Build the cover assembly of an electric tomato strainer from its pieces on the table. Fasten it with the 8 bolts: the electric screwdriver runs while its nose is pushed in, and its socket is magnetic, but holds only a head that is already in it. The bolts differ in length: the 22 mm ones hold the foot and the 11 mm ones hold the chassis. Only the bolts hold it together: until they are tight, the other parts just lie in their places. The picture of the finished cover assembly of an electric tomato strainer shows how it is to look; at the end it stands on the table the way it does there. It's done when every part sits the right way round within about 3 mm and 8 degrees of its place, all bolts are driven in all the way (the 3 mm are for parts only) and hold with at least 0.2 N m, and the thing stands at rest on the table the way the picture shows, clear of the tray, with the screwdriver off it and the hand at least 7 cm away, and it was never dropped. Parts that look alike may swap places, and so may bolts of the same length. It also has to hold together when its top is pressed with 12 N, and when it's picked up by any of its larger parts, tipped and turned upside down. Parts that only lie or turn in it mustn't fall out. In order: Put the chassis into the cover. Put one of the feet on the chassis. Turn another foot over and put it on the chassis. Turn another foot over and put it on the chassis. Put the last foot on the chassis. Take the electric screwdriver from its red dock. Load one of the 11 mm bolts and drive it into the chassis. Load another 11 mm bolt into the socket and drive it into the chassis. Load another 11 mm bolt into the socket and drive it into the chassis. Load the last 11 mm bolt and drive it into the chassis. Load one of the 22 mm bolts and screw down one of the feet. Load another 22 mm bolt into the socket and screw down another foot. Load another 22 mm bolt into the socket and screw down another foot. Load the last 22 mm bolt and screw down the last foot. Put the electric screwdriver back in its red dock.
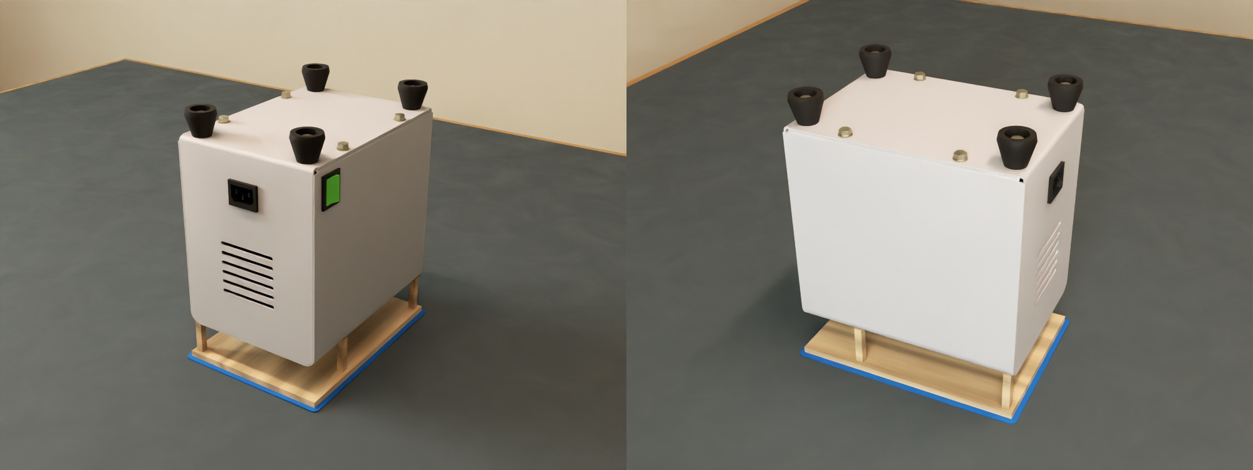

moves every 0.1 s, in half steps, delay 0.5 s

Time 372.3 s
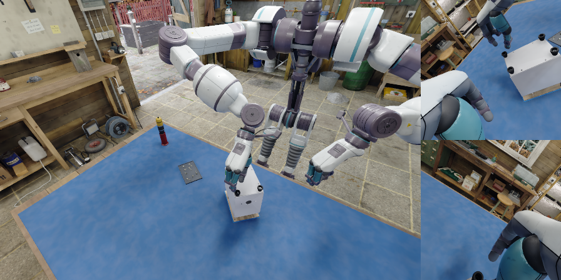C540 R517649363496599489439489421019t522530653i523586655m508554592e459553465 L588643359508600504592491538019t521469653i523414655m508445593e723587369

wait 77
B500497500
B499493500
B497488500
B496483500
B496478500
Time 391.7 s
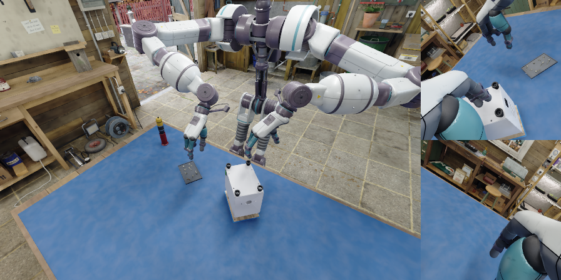C540 R477649408496599489439489421039t521518655i521602657m508554592e420552511 L549643405509600504592491538119t521514652i533370654m509370654e683587414

hold
hold
hold
hold
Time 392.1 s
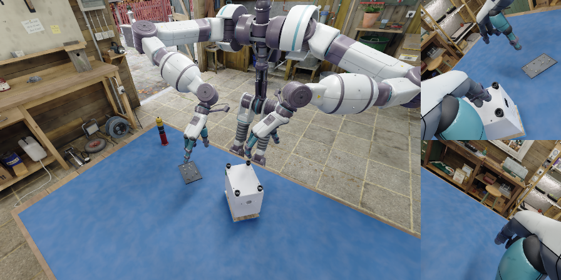C540 R477649408496599489439489421084t521487652i521629653m508554592e420552511 L549643405509600504592491538119t521514652i533370654m509370654e683587414

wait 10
R491496508500502500500 L489500507500504500500t500497501i500506501m500504500
R475490519500506500500 L470500522500512500500t500493501i500510501m500508500
R454484532500510500500 L446502538500522500500t500490501i500511500m500511500
R441480540500512500500 L424502549501528503500t500489501i500510500m500511501
R433478546500514500500 L413502557501532503500t500490500i500510500m500511500
R432478550500514500500 L412504560500532500500t500490500i500511500m500511500
R433476552500514500500e477480568 L414504561500534500500t500489500i500505500m500510500
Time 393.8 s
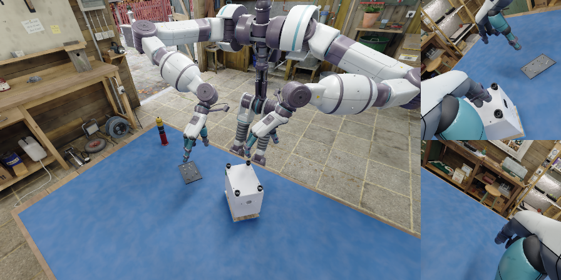C540 R475648410496599489438489423085t521486652i521630653m508554592e419552513 L546643407509600504593491535116t522511653i533377655m509374654e680590413

R431476552500516500500 L414502559501534503500t500495500i500504500m500505500
R431476552502516501500 L417502558501534503500t500495500m500503500
R427476553502516501500 L418504562501534503500t500499500i500502500
R427476553502516501500 L416504566501532503500t500494500i500504500m500503500
